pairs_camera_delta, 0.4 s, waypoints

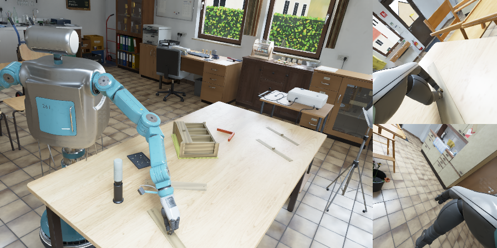R -1113 37 1195, -10 91 40, -12 39 -91, 96, tips 15 -12 123, 21 106 124, 4 106 125. L -65 415 1076, -6 93 36, -60 -32 73, 0, tips 15 -37 124, 16 -55 125, 6 -45 63. Base. Camera 841, 10 -91 -40

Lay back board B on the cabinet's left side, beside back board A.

R: position x=+0 y=+0 z=+0 rotation rx=+0.1 ry=-0.1 rz=-0.1 thumb thumb_x=+0 thumb_y=+0 thumb_z=+0 index index_x=+0 index_y=+0 index_z=+0 middle middle_x=+0 middle_y=+0 middle_z=+0 | L: position x=-41 y=-35 z=-32 rotation rx=-0.2 ry=+4.1 rz=+3.5 thumb thumb_x=+1 thumb_y=-8 thumb_z=-2 index index_x=+1 index_y=+9 index_z=-3 middle middle_x=+0 middle_y=+0 middle_z=+0 | base forward=+0 left=+0 turn_left=+0.0
